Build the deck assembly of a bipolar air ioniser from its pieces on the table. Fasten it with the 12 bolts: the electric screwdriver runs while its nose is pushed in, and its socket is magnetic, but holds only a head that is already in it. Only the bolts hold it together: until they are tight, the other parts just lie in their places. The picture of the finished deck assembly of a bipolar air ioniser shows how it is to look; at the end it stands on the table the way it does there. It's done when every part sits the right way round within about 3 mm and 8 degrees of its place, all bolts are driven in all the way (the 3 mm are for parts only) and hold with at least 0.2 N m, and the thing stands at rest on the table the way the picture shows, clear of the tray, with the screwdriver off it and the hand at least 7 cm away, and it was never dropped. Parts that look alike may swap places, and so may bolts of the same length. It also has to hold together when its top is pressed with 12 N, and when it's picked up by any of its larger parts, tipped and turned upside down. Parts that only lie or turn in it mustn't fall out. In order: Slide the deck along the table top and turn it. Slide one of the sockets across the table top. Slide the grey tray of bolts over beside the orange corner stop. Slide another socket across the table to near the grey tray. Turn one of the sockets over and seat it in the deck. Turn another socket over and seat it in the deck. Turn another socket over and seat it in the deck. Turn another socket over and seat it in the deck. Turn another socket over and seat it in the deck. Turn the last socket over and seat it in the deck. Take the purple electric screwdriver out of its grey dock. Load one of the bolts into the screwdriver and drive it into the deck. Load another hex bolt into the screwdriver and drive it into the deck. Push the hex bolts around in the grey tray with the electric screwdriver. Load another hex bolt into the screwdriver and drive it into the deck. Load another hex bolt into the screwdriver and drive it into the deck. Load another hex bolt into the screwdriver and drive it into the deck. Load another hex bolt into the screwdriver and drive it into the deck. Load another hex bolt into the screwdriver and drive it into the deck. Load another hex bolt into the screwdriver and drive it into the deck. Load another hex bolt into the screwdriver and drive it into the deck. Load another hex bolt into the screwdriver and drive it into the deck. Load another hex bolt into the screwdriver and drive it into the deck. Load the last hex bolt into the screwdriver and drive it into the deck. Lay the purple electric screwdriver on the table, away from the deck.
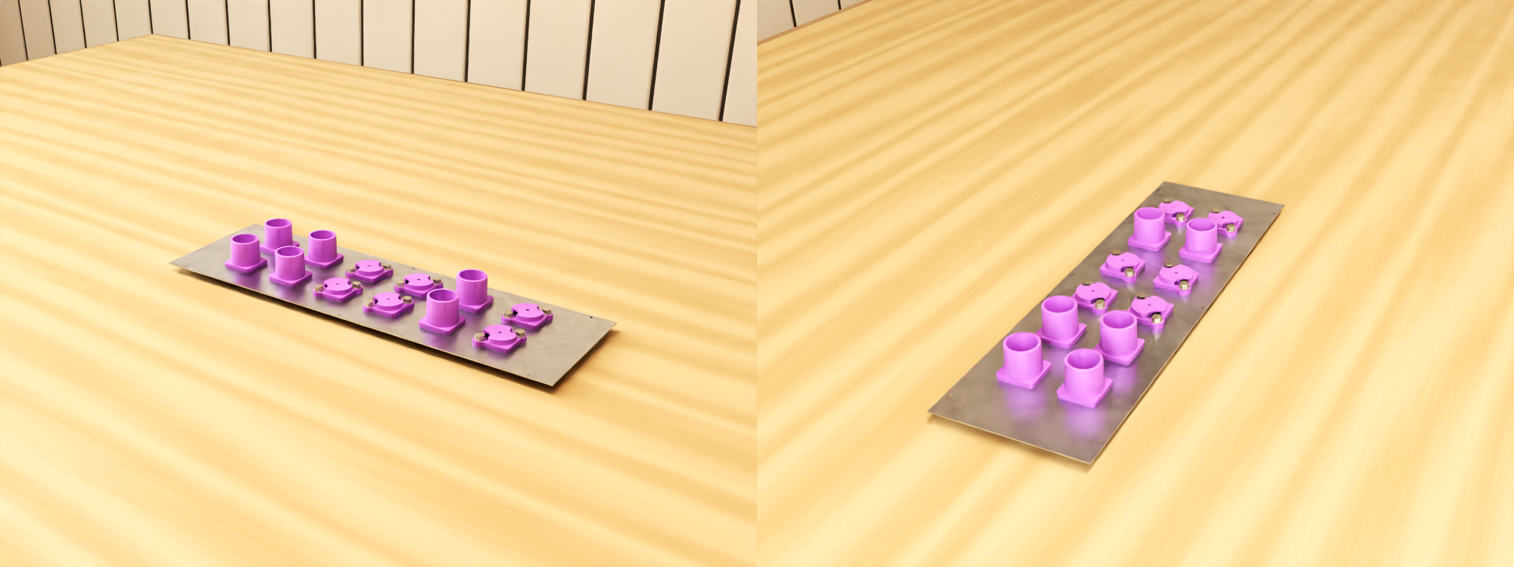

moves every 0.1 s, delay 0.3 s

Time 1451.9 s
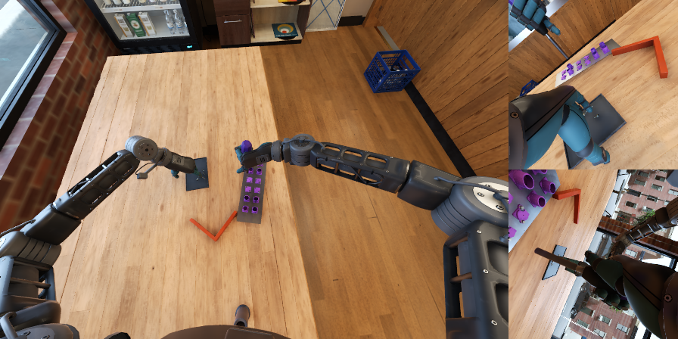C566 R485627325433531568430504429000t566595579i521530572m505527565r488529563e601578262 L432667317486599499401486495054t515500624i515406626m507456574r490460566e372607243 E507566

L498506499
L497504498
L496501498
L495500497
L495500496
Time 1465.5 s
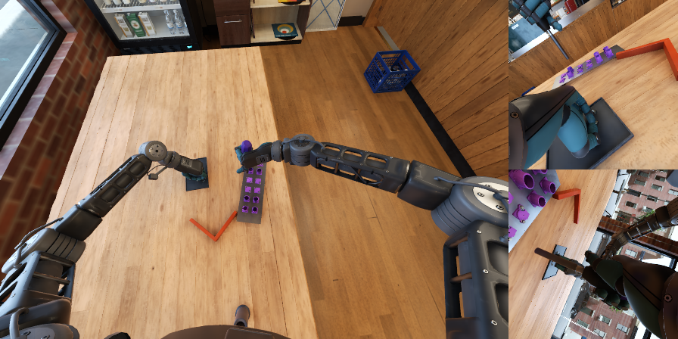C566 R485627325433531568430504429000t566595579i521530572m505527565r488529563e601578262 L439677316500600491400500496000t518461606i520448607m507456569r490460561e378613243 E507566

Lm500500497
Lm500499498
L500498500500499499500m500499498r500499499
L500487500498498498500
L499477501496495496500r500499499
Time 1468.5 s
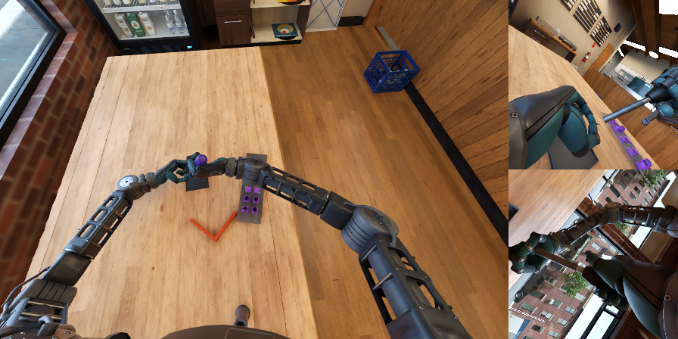C566 R447623323426485565436487424000t566595579i521530572m505527564r488529563e574617263 L441661321595527484481508402000t518461606i519448608m507455563r490457556e378624222 E507566

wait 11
Li501505496
hold
hold
hold
hold
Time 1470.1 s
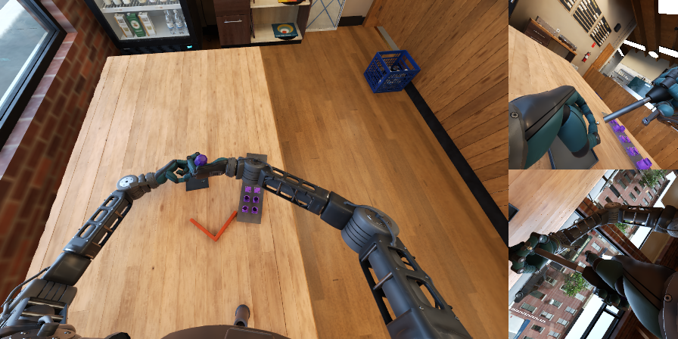C566 R445621317426485566436487424000t566595579i521530572m505527564r488529563e572615257 L439660315595527483480508402000t518461606i519449607m507455563r490457556e376622216 E507566

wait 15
R500501501 L500500500501497499500
R500505502 L500500500503494498500e502503490
R500506501 L500500499504494499500
hold
L500499501
hold
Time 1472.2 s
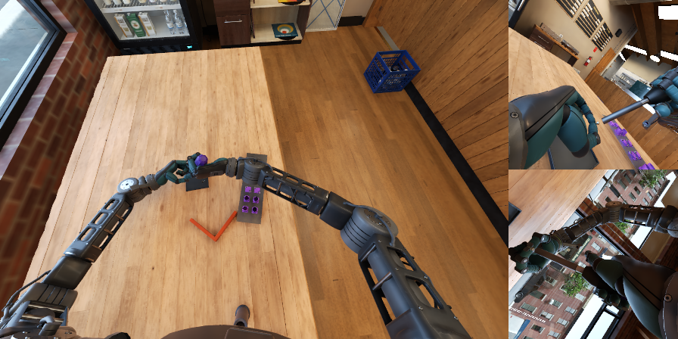C566 R447625323426485565436487424000t566595579i521530572m505527564r488529563e573618263 L441661321596526491487512402000t518461606i519448607m507455563r490457556e379625218 E507566

hold
hold
hold
hold
hold
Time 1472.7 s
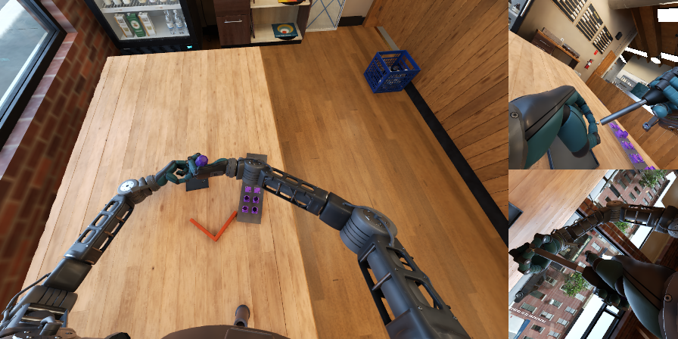C566 R445623317426485566436487424000t566595579i521530572m505527564r488529563e571616257 L439659315596526491487513402000t518461606i519448607m507455563r490457556e376623212 E507566

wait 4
Lt500496499
R499500501
R498500501
hold
L500500500
R499500501
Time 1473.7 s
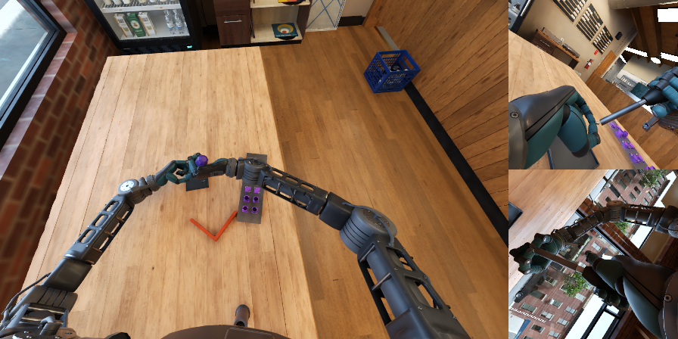C566 R445623318426485566436487425000t566595579i521530572m505527564r488529563e571616257 L439659315596526491487513402000t518461606i519448608m507455563r490457556e376623212 E507566

hold
Li501506496
hold
hold
L500500500500499499500
R500500501 L500500500501497499500
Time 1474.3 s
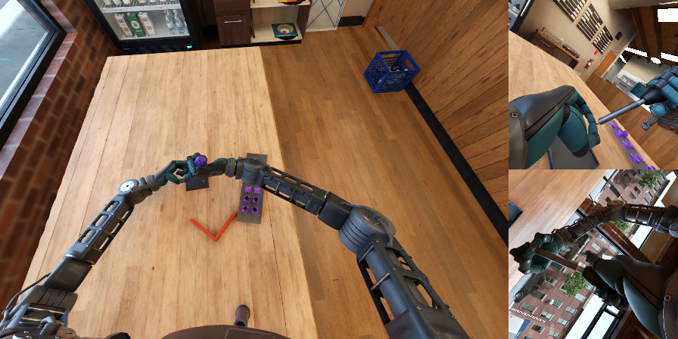C566 R444623318426485566436487424000t566595579i521530572m505527564r488529563e570616257 L439659315596526491487513402000t518461606i519448608m507455563r490457556e376623212 E507566

L500500500502496499500
R500500500 L500500499503495499500
hold
R500500501 L500500500500500500500
R499499502 L500499502498503501500
L500500502497505501500
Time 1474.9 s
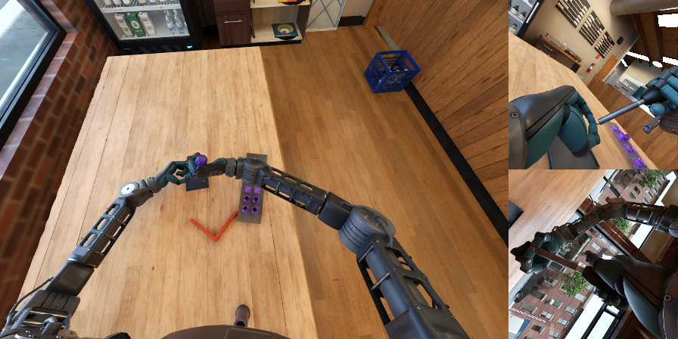C566 R444623318426485566436487424000t566595579i521530572m505527564r488529563e570616257 L439659315597525498494516401000t518461606i519448608m507455563r490457556e378625209 E507566

R499499500 L499500501497505501500
R500500498 L500500500498505501500
R501500498 L500500500498505501500
R501500500 L500500501497505501500
R501500502 L500500501497504501500
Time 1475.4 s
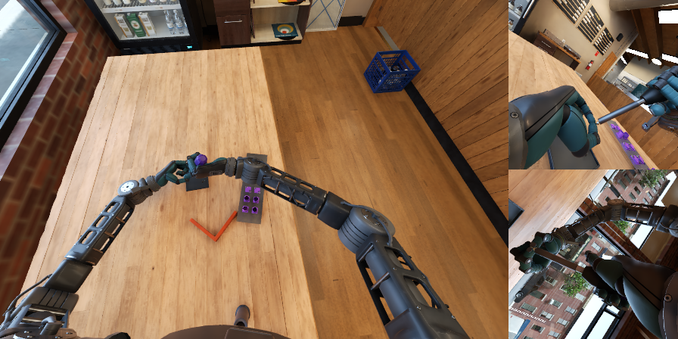C566 R446625324426485565436487424000t566595579i521530572m505527564r488529563e572618263 L441661321596526491487512402000t518461606i519448608m507455563r490457556e379625219 E507566

R500499502
R499499501 L499500500500501500500
hold
R500499500 L500500500
R501498500
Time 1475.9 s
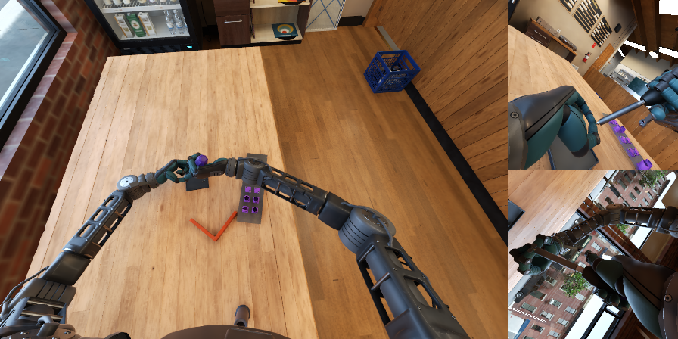C566 R447625324426485565436487424000t566595579i521530572m505527564r488529563e572618263 L441661321595527484481508402000t518461606i519448608m507455563r490457556e378623222 E507566

R502497499
R502495499
R502494499
R502494500
R502495500
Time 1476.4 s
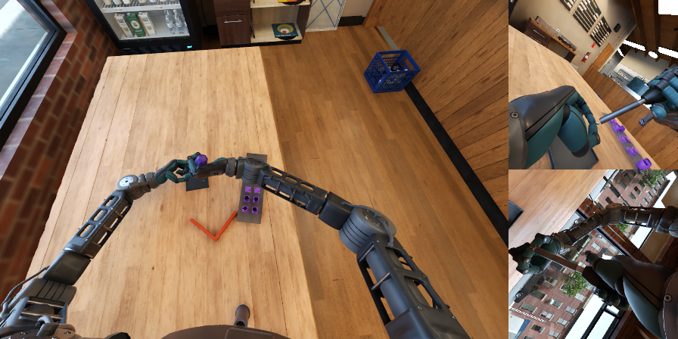C566 R445623318426485566436487425000t566595579i521530572m505527564r488529563e571616257 L438660315595527483480509402000t518461606i519448608m507455563r490457556e375622216 E507566

hold
R501498500
hold
hold
hold
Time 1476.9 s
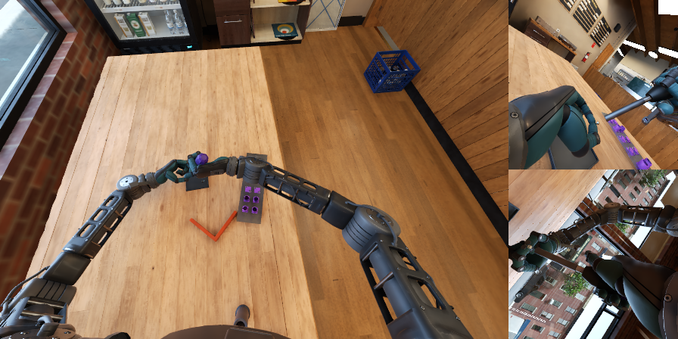C566 R446621317426485566436487425000t566595579i521530572m505527564r488529563e572615257 L438660315595527483480509402000t518461606i519448608m507455563r490457556e375622216 E507566

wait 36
R499502500 L500500500501499500500
R497504500 L500500500503498501500t500497499i502506495
R497505500 L500500500505498502500
R497505501 L499499500505498501500i500506495
L500499501503498501500t501494497i498503500
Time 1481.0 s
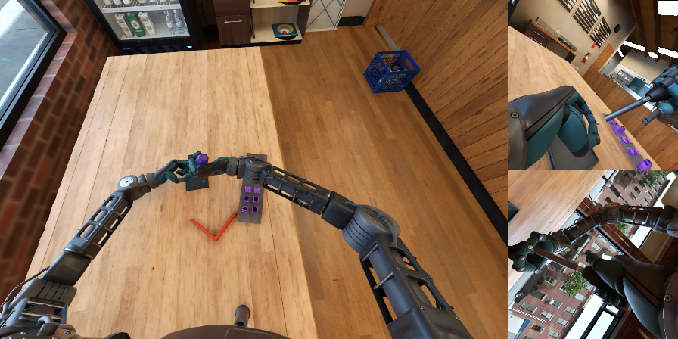C566 R446621317426485566436487424000t566595579i521530572m505527564r488529563e572615257 L438660315595527485482510402000t518461606i520448608m507455563r490457556e376622215 E507566

Li499503499
L500500500500500500500i501504498
hold
hold
Lt501495497
